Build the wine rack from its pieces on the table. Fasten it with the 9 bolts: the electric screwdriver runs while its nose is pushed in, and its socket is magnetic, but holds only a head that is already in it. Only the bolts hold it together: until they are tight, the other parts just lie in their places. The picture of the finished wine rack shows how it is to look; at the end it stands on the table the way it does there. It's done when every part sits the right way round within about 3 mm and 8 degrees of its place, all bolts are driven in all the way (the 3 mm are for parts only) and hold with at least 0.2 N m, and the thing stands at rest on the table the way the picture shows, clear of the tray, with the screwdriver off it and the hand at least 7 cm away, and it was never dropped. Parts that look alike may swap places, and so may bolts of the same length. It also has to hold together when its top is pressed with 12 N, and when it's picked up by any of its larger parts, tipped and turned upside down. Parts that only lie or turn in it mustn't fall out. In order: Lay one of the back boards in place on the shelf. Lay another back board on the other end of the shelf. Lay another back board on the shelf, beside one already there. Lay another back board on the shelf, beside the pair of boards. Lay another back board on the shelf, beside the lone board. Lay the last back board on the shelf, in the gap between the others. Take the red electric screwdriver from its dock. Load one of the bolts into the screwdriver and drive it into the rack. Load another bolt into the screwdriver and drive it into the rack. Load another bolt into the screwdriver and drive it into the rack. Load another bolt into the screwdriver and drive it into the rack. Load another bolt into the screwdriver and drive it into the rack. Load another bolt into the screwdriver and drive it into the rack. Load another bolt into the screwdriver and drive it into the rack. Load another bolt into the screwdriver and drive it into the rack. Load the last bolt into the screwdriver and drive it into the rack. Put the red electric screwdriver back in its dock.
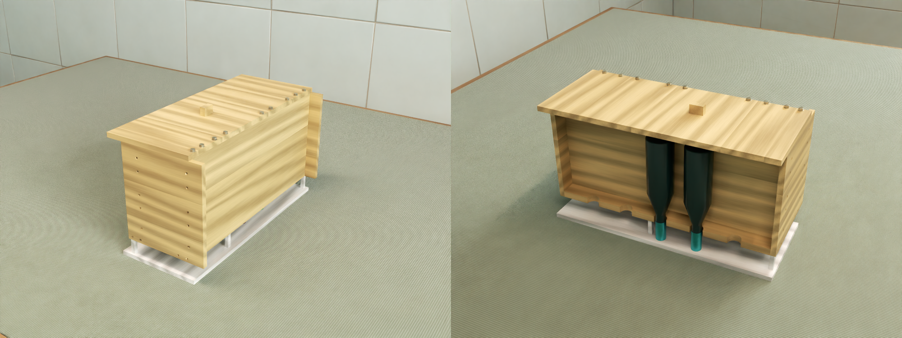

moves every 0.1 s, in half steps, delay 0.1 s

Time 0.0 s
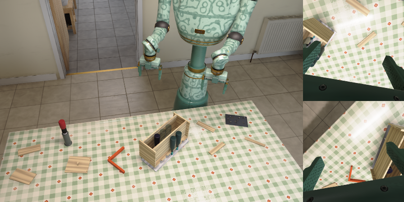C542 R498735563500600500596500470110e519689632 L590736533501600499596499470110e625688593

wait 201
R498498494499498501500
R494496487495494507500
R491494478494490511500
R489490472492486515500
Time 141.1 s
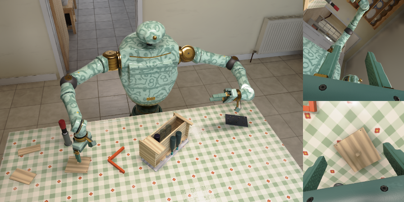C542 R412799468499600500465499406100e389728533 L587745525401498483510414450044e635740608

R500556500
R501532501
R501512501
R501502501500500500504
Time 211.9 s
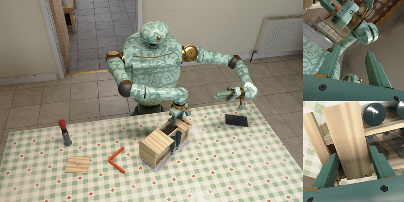C542 R543785518502600501431502428054e468723519 L594745528402498481511414451044e640740613

R506494495510500491500
R506494495510500491500
R506494495510500491500
R503494495510500491500
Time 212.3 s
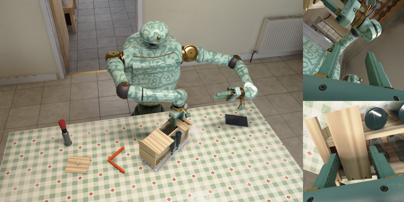C542 R544783517509599509431513428054e465725518 L594745528402498481511414451044e640740613

hold
R501498501
R507498507
R509498510
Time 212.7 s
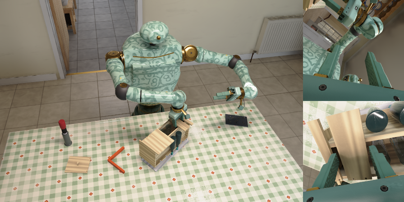C542 R545783517511599512432516429054e465726518 L594745528402498481511414451044e640740613

R511498512
R509500510
R508498509
R507498507
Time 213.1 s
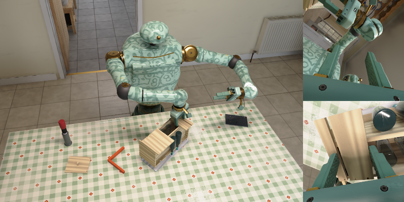C542 R547783519511599512432516429054e467726518 L594745528402498481511414451044e640740613

R504498507
R502498506
R501498504
hold
R499500501
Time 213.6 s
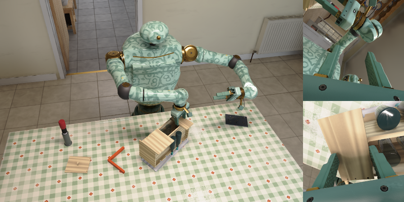C542 R547783520511599511432516429054e468726518 L594745528402498482511414451044e640740613

R496500498
hold
hold
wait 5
R499498501
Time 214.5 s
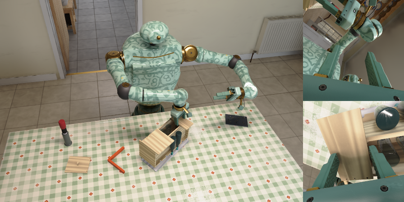C542 R547783520511599512432516429054e467726518 L594745528402498481511414451044e640740613

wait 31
R499496501
R499480501500502500500
R492466499500506500500
R465466491501518501500
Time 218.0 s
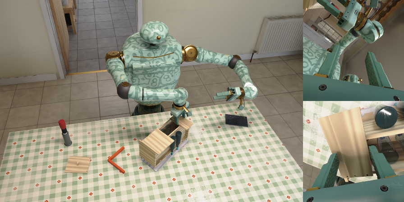C542 R546779520512599511430516430054e466724518 L594745528402498481511414451044e640740613

R435472480502530506500
R412482473502536506500
R403490471502538506500
R398494472502538506500
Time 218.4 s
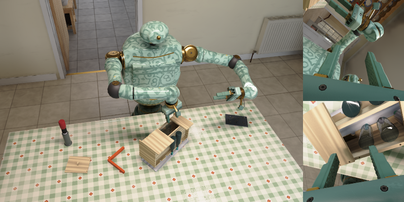C542 R530775514511599510415515450054e450721515 L594745528402498481511414451044e640740613

R397496474502538506500
R397498474501538507500
R398500472501538507503e413506510
R400500468502538506500
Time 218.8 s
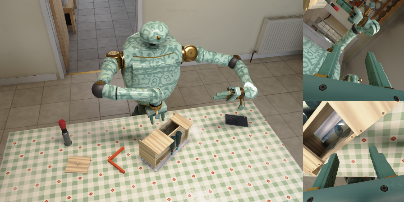C542 R508775508510599508404511476057e430722516 L594745528402498481511414451044e640740613

R399498467502538506496
R397498465502538506500
R399496467501538507500
R399496467501538507500
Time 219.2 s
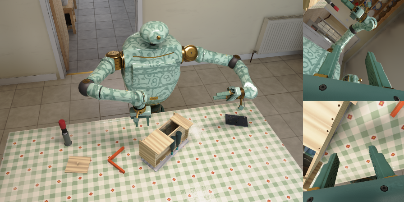C542 R487774500509599507400508504053e412722522 L594745528402498481511414451044e640740613

R400498468502538506500
R401502470501538504500
R400506474500536506500
R397506477500536506503
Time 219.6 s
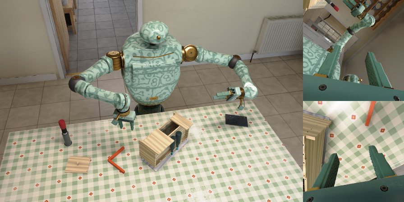C542 R462775493507600505406505535055e398722530 L594745528402498481511414451044e640740613

R395504475500538506500
R397500471501538504496
R401498467501538504495
R401496467500538506500
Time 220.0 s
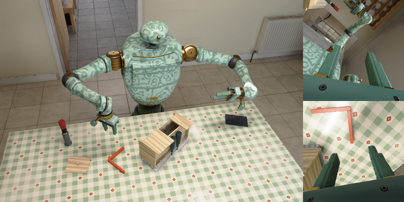C542 R443775487506600504418502557051e388723539 L594745528402498481511414451044e640740613

R400494468500538506500
R400496471498538504500
R400500471498538504500
R401502473498538504500
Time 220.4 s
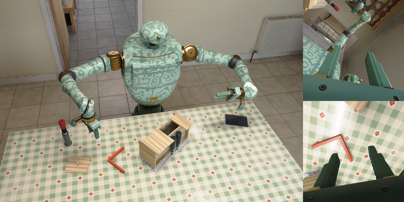C542 R420775480504600503438501578051e383723545 L594745528402498481511414451044e640740613

R401504473498536504500
R404512476500536503500
R405524477500538503500
R411538475498538504500
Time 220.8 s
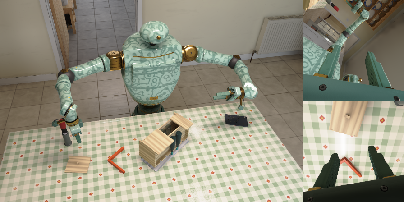C542 R396779474503600502465500594051e381724547 L594745528402498481511414451044e640740613

R424554474498538504503
R449576481498538504500
R474592491497536505496
R492594497496534504500
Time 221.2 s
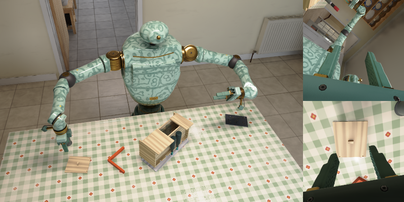C542 R386793471501600501489499599050e383730545 L594745528402498481511414451044e640740613

R501582499497530503500e506526495
R503560500499520501500
R501536499
R500516500499502499500
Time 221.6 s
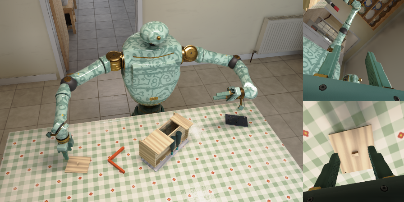C542 R386807471500600500504500600050e384735544 L594745528402498481511414451044e640741613

hold
hold
hold
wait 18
R507508499500500500494
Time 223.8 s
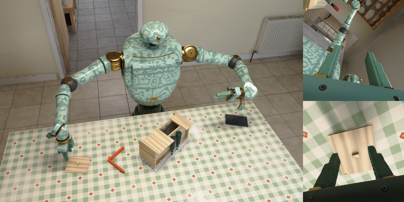C542 R386807471500600499505501600050e384735544 L594745528402498481511414451044e640741613

R520526498
R531544496500500500492
R539556495
R537556497
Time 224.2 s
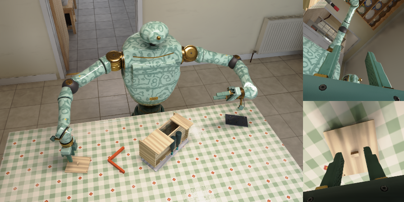C542 R392818470500600500505500600036e387739541 L594745528402498481511414451044e640741613

R527546497
R516534497
R507526499
R501518501499500501503
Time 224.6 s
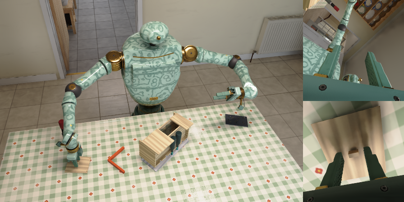C542 R395824469500600499505501600036e390743539 L594745528402498481511414451044e640741613

R500510503
R500502500500500500497
hold
R500498500
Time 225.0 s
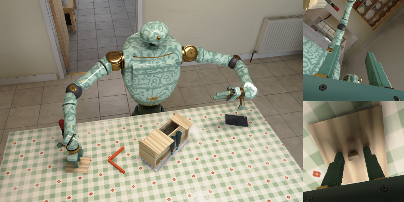C542 R396826469500600499505501600035e391744539 L594745528402498481511414451044e640741613

hold
hold
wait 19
R500498500500500500466
hold
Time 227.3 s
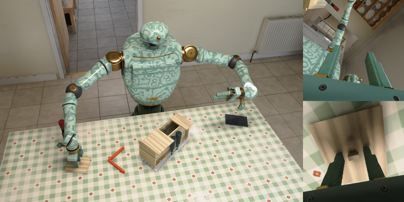C542 R396826469500600499505501600017e391744539 L594745528402498481511414451044e640741613

hold
hold
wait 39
R499482501500498500500
R497462503500494500500
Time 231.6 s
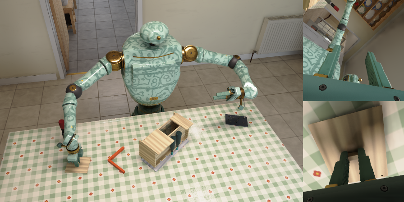C542 R395824469500600499504501600017e390743539 L594745528402498481511414451044e640741613

R498432504500482500500
R500410503500468500500
R520404501500460500500
R545412503501456499500
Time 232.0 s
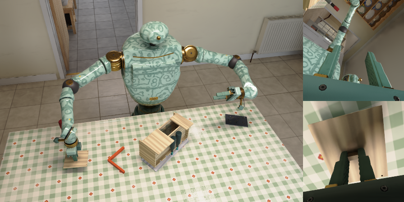C542 R397807469500600499484501599017e386735542 L593745528402498482511414451044e640741613

R566428506501456499500
R580444509500456500500
R591452513500456500500
R597456513501456499500
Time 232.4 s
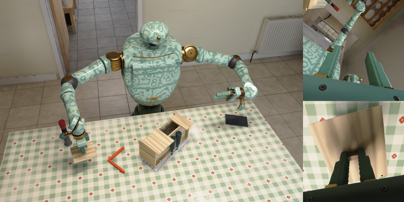C542 R414794471500600499453501588017e386730540 L593745528402498482511414451044e640741613

R598462512501456499500
R600466510500458500500e530480471
R600468510500458500500
R601468515500456500500
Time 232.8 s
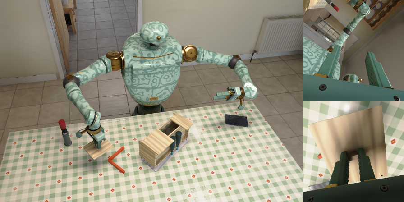C542 R436787474500600499427501569017e393726534 L593745528402498482511414451044e640741613

R601466515501456499500
R600464513501458499500
R598462515500458500500
R597462513499458499500
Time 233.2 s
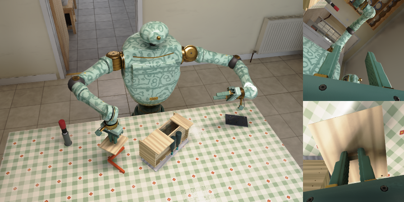C542 R458780477500600499409500542017e403722527 L593745528402498482511414451044e640741613

R595462514499458499500
R594462516500458500500
R597464519500456500500
R600466516501456499500
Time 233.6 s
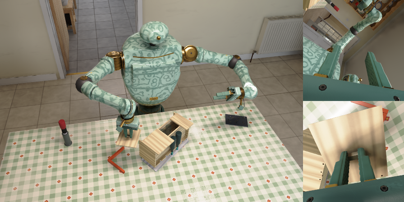C542 R482771481500600500400500506017e416717521 L594745528402498482511414451044e640741613

R601466515501458499500
R601464518499458499500
R599464519499458499500
R601466518499458499500
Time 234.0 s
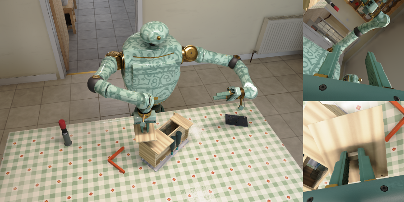C542 R501764484501600500402501479017e434712517 L594745528402498482511414451044e640741613

R601468518500458500500
R598472517500458500500
R591496516499456499500
R580526515499458499500
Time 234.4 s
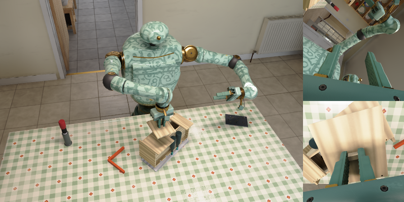C542 R522760488500600501414500449017e454708518 L594745528402498482511414451044e640741613

R548556509499460499500
R513572502499464499500
R495562497499476499500
R495542497499490499500
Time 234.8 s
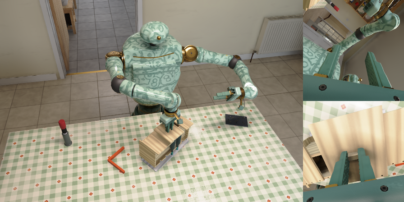C542 R527773489500600500430500429017e460715517 L594745528402498481511414451044e640741613

R499520501500496500500
R499506501
hold
hold
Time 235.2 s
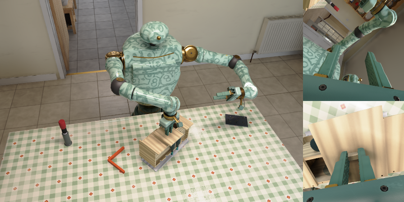C542 R527776489500600500431500428017e459717517 L594745528402498481511414451044e640741613

hold
hold
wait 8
R503502513
R510504526497502503500
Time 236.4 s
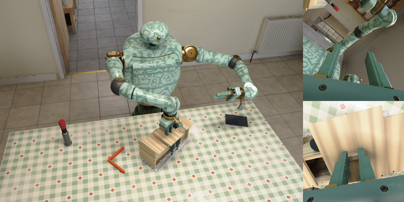C542 R528776491500600500431500428017e459717517 L594745528402498481511414451044e640741613

R513506539496502504500
R516508545496500504500
R516510545496500504500
R514510543496500504500
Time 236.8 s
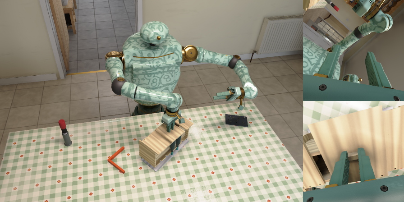C542 R531778500497600496430495428017e461717517 L594745528402498481511414451044e640741613

R514510533497500503500
R509510522
R505512512
R504510504
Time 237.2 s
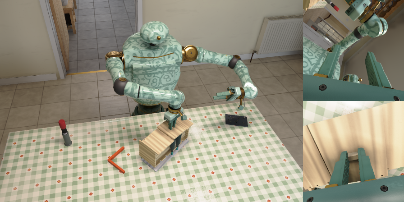C542 R533781504496600495431494428017e463718518 L594745528402498481511414451044e640741613

R504506504
R502504506499500501500
R501502504
R501498501
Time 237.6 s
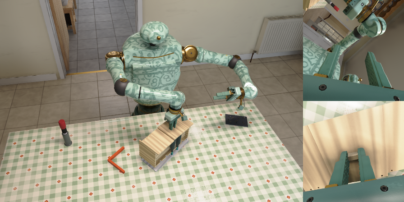C542 R534782504495600495431493428017e464718518 L594745528402498481511414451044e640741613

R500498500501500499500
R500502500504502496500
R499504501506502495500
R500504503506500495500
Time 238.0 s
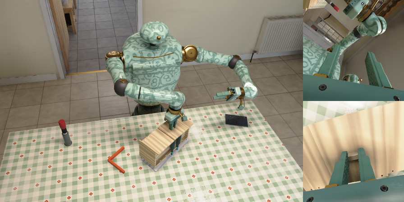C542 R534783504498600498430497429017e463720517 L594745528402498481511414451044e640741613

R501504501504500496500
R501504501504500496500
hold
hold
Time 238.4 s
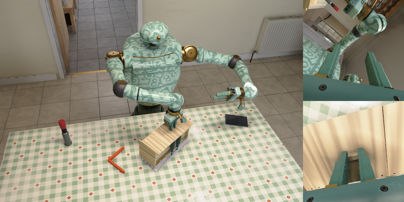C542 R534783504500600500430501428017e462721517 L594745528402498481511414451044e640741613

hold
R499500501501500499500
hold
hold
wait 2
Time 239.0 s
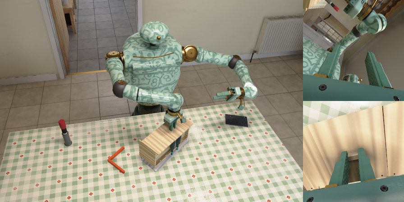C542 R534783504501600501431501428017e462721517 L594745528402498481511414451044e640741613

hold
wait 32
R497500503
hold
R499500501500502500517
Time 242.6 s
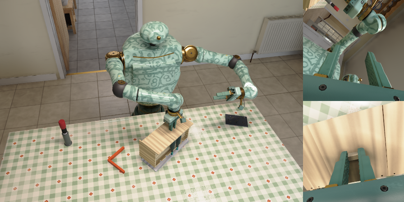C542 R534783504501600501430501428022e461721517 L594745528402498481511414451044e640741613

hold
hold
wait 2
R499486501
R499466501500502500510
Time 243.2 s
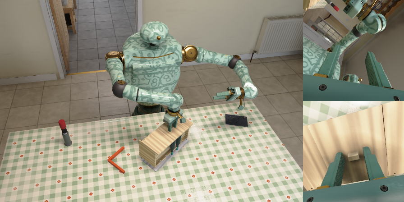C542 R534783504501600501430501429034e461721517 L594745528402498481511414451044e640741613

R482452513500510500500
R457450533500522500515
R435456550500530500500
R423462558500532500509
